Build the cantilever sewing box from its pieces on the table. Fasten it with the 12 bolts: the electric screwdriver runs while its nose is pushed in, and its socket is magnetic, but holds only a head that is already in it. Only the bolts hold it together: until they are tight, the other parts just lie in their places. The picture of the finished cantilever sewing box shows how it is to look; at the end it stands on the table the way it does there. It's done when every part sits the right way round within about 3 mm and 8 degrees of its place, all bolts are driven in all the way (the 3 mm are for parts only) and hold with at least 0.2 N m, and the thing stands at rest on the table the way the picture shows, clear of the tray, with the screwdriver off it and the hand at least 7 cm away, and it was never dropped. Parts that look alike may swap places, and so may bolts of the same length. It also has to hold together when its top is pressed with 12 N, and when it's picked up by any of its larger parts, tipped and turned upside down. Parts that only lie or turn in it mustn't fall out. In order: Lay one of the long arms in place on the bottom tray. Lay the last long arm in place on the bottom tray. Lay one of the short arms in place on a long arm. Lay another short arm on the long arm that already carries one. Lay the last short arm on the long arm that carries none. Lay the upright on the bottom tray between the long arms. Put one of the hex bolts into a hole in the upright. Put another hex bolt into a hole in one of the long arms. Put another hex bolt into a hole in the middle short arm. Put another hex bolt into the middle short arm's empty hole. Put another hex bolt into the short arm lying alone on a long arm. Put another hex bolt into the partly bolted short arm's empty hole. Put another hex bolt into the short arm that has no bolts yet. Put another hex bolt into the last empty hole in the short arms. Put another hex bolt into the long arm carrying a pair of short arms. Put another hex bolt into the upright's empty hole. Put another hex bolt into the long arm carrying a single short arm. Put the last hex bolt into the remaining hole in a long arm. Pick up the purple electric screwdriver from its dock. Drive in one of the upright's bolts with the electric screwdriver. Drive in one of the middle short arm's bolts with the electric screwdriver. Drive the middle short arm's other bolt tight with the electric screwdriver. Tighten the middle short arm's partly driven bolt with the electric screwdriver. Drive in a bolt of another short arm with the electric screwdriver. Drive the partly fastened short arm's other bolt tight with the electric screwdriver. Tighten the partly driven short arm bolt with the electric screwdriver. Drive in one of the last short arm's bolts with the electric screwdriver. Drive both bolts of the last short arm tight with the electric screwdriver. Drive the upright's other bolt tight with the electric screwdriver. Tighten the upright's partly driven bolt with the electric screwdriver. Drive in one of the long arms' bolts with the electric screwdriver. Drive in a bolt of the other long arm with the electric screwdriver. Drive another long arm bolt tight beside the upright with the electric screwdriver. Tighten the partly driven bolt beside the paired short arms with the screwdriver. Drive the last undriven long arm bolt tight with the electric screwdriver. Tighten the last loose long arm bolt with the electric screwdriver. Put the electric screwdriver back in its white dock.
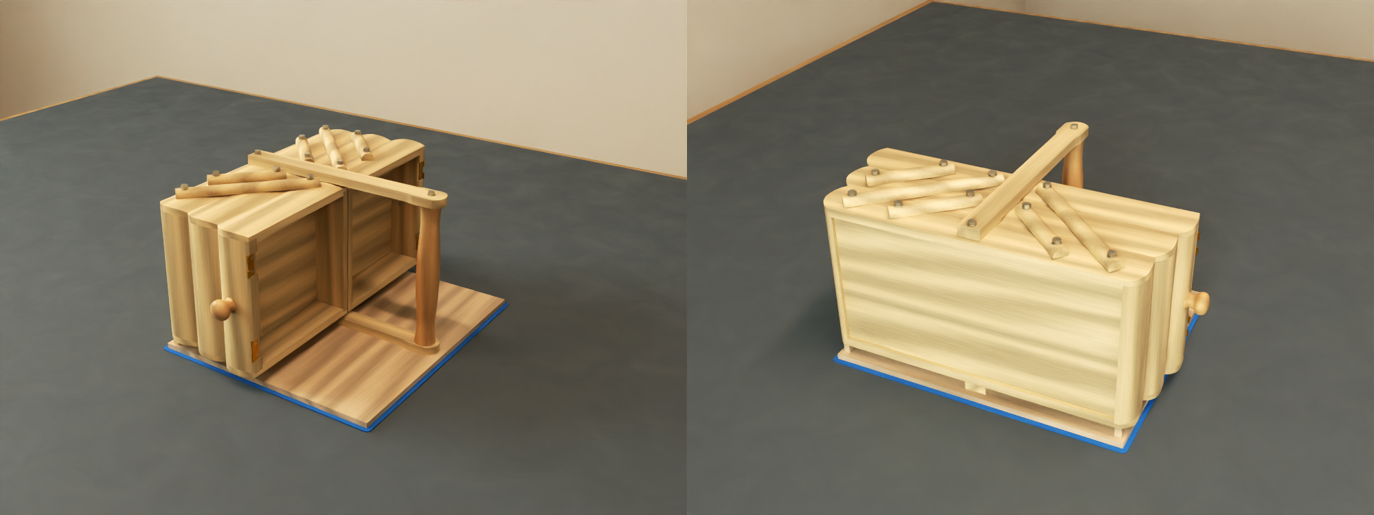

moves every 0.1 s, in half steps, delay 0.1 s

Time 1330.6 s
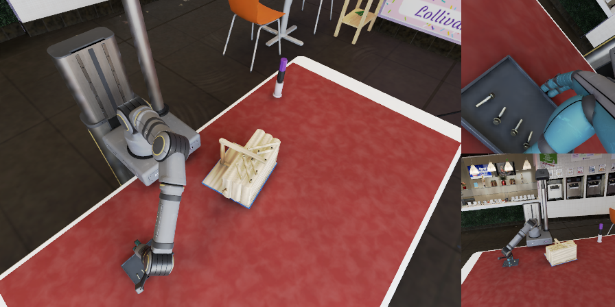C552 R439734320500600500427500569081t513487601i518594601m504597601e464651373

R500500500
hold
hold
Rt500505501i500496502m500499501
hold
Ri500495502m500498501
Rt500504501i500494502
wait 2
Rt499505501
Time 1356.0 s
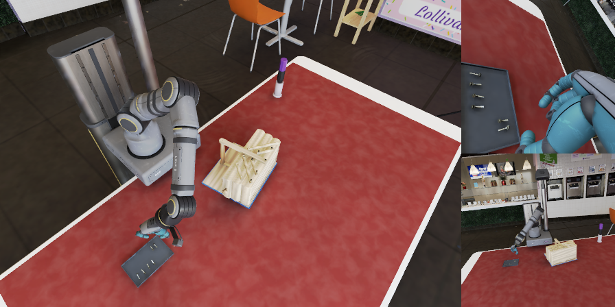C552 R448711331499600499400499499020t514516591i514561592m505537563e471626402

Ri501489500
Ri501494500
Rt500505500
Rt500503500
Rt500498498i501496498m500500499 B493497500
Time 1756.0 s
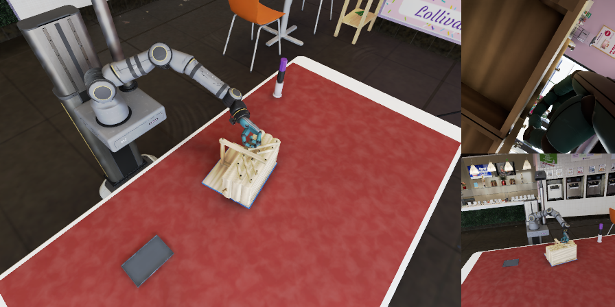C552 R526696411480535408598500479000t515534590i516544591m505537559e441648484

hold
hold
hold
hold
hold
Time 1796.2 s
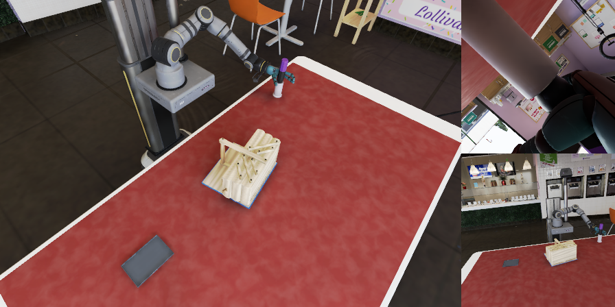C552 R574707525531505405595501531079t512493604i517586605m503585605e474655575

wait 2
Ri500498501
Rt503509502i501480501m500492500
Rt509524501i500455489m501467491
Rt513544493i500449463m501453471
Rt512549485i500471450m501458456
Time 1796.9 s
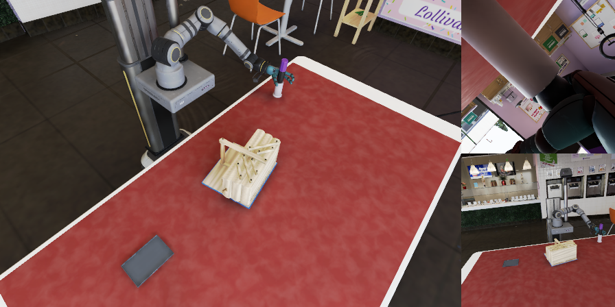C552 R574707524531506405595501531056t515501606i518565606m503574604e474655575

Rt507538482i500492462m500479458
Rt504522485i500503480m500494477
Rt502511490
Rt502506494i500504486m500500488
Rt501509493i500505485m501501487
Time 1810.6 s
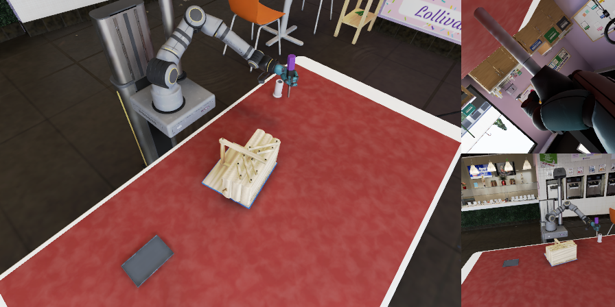C552 R576679482531505405595501531000t531554586i516529563m505528562e469636530

Ri500508479 B545456501
B541460501
Rm500509482 B535465500
Rt497510493 B528472500
B520479500
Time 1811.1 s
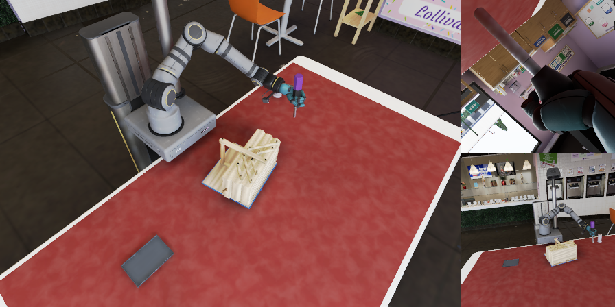C552 R579679450531505405595501531000t531554586i516529563m505528562e471636498

B512488500
hold
hold
hold
hold
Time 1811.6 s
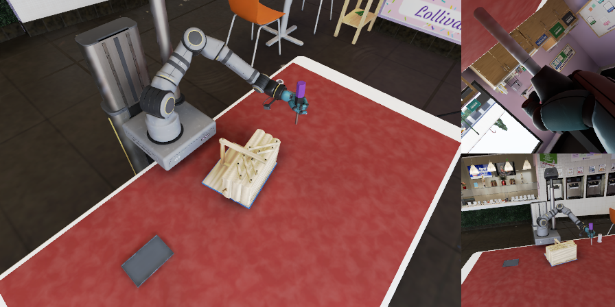C552 R579679442531505405595501531000t530554586i516529563m505528562e471636490

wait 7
Rt498509494
hold
hold
hold
R499496498i501508479m501508481
R494482492502506500500
R489464485502514500500
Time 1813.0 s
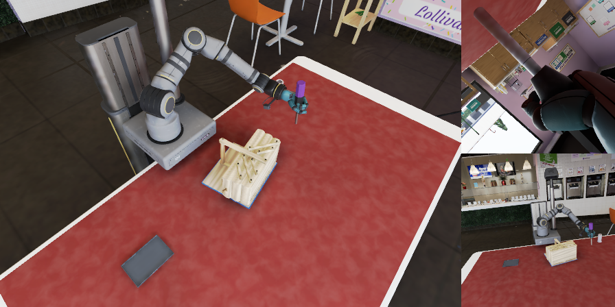C552 R579679442531505405595501531000t530554586i516529563m505528562e471636490

R478446470501530502500m500508481
R466440453501546502500t498509494
R448442434503560505500
R435448421505570505500
R424454412505574505500
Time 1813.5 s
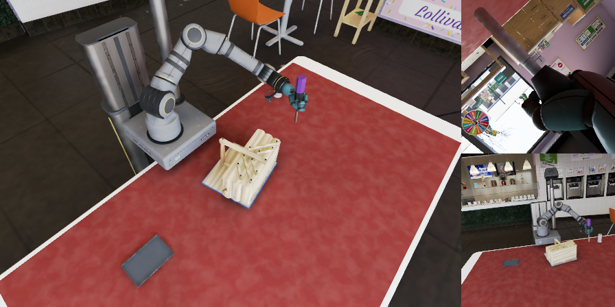C552 R571668433501506400600502501000t530554586i516529563m505528562e472629484

R424460406505576505500
R423470402505576503500
R425478400505576503500
R423488400505578503500
R425496402506578501500
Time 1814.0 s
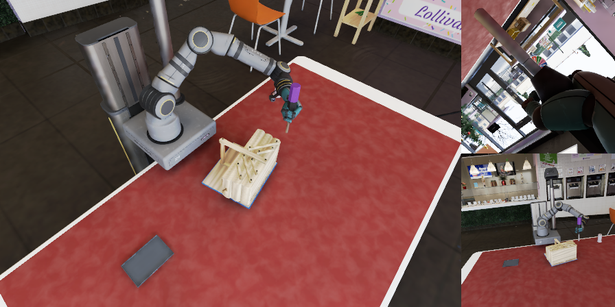C552 R552660412446508416584506446000t530554586i516529563m505527561e480627476

R433510410506572501500
R444520423506562501500
R463530448504544501500
R478530470502528499500t498509494
R491522488m499509482
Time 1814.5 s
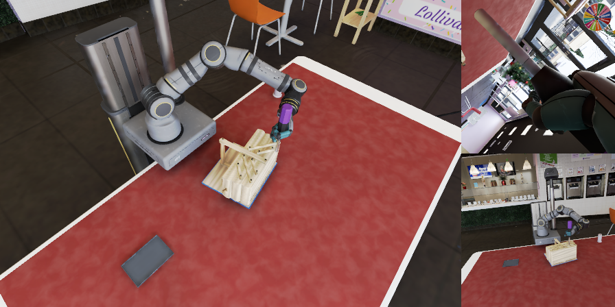C552 R538664397413510451550509414000t530554586i516529563m505527561e492634465

hold
hold
hold
Rm500509483
R499498498500500498500
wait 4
R498498500500500498500
hold
hold
hold
Rm501509483
hold
hold
hold
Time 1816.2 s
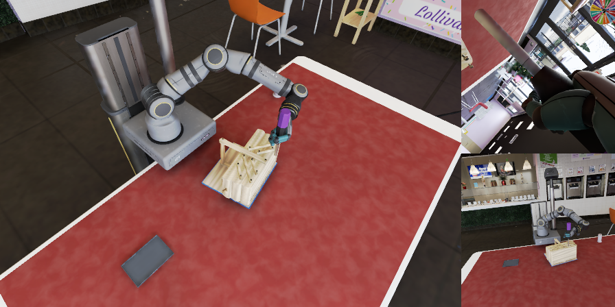C552 R537667396412510454547508412000t531554586i516529563m505527561e494636463

hold
Rm500509484
hold
hold
hold
hold
hold
hold
hold
Rm499509484
hold
hold
hold
Rm500509484
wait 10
Rm501509484
hold
hold
Ri502507479
hold
Rm500509484
hold
hold
Ri501508479
hold
Rm499509484
hold
hold
Ri500508479
hold
hold
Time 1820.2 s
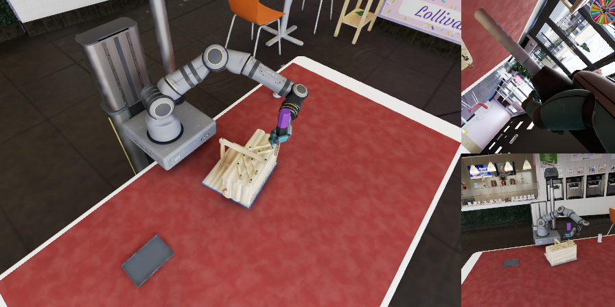C552 R537667396412510454547508412000t531555586i516529563m504527561e494636463

hold
hold
hold
hold
Ri501508479
Rm500509484
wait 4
Rm501509485
hold
hold
hold
Ri502507479
Rm500509484
hold
hold
hold
Ri501508479
Rm499509484
hold
hold
hold
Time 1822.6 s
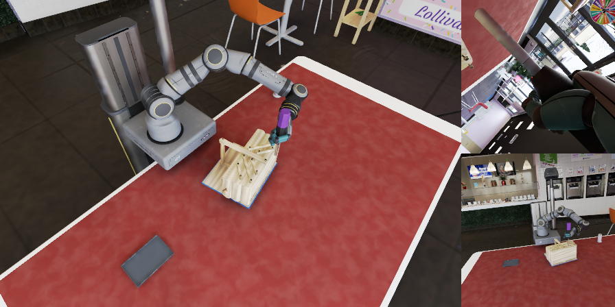C552 R537667396412510454547508412000t531555586i517529563m504528561e494636463

hold
Ri501508479
hold
hold
Rm500509484
hold
hold
hold
hold
hold
Ri500508479
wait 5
Rt497509494i501508479
hold
hold
hold
hold
Rm501509484
hold
hold
R493498496i502507479
R480498489
R467498484503500497500t498509494m500509484
R459500480
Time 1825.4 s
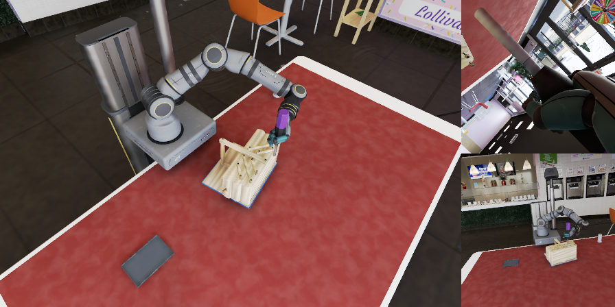C552 R535667395412510454547508412000t530555586i517529563m505528561e493635464

R459500480505500497500
R469502484
R480504489
R491506496
R497504497i501508479m499509484
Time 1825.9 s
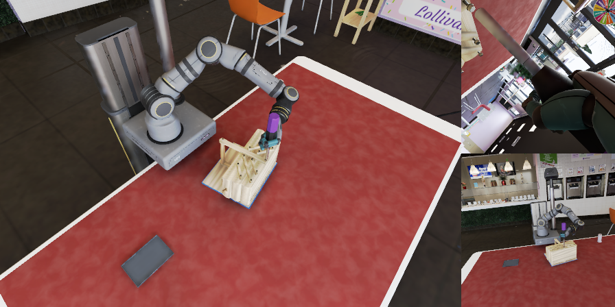C552 R529667392412512454547510412000t531555585i517529563m505528561e489630465

R498504500
R499504498
R499504498
R499502498
Rt498509494
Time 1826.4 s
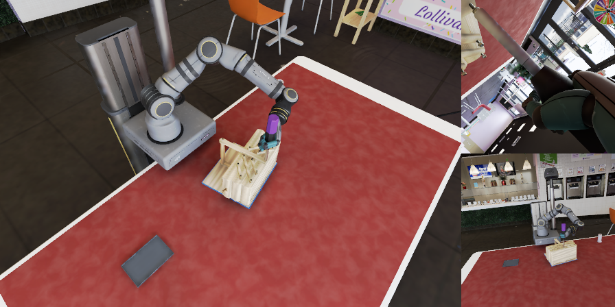C552 R528669392412512454547510412000t531555585i516529563m504528561e490630465

R496500499
hold
R498498500
hold
hold
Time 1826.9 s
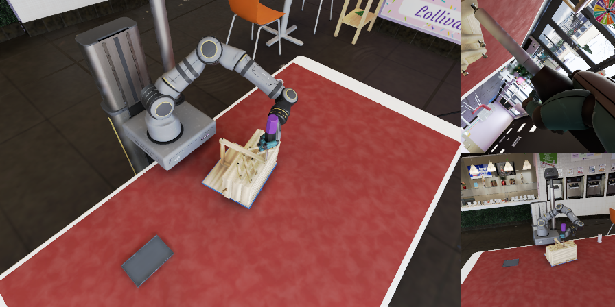C552 R528669392412512454547510412000t531555585i516529563m504528561e489630465

Rm500509483
Ri501508479
hold
hold
hold
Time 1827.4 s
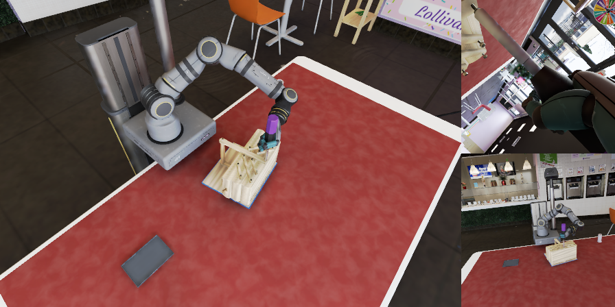C552 R528669392412512454547510412000t531555585i516529562m504527561e489630465

hold
hold
hold
hold
Rm501509484
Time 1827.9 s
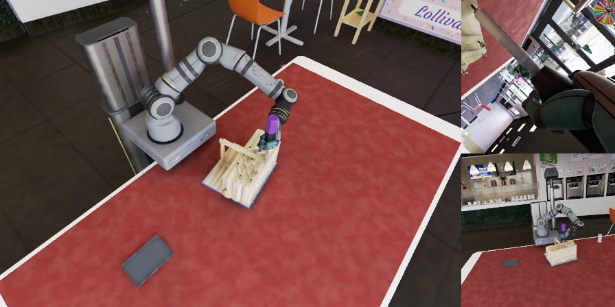C552 R528669392412512454547510412000t531555585i516529562m504527561e489630465

R500500498
R500502498
hold
Rm500509484
hold
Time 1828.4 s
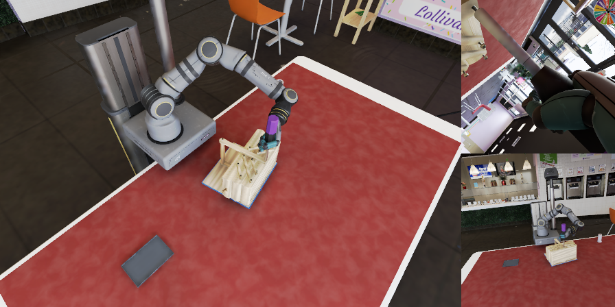C552 R528669392412512454547510412000t531555585i516529562m505527561e490630465

R499498498500500498500
hold
hold
hold
Rm499509484
